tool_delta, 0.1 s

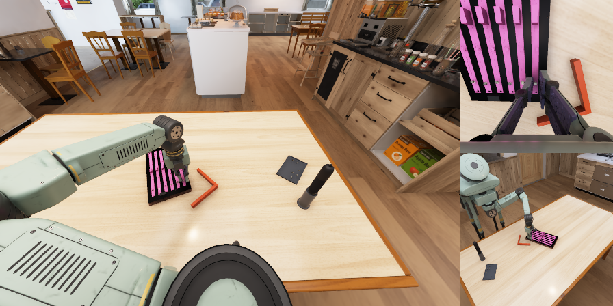R -197 526 383, -3 100 -1, 92 3 39, 11. Base. Head -2 45. Camera 568, 0 71 71, 100 0 0

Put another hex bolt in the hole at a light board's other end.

R497520488500500510507
